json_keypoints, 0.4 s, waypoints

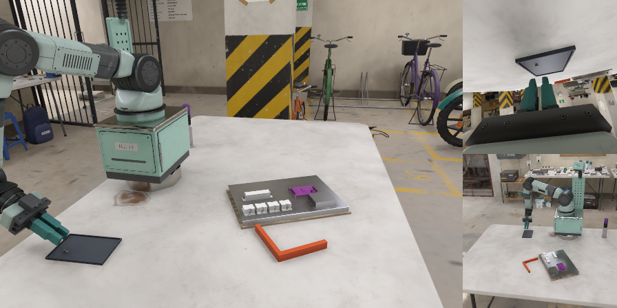R -26 -420 811, 82 2 -58, -2 100 1, 12. Camera 550 -932 1271, -25 89 -37, 97 26 -2
{"arm": {"points": [-123.9, -421.9, 879.9, -25.5, -435.7, 810.7, -26.2, -403.6, 810.9]}}

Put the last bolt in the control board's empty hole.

{"arm": {"points": [-122.6, -422.1, 851.0, -24.4, -436.2, 781.6, -24.9, -404.0, 781.8]}}
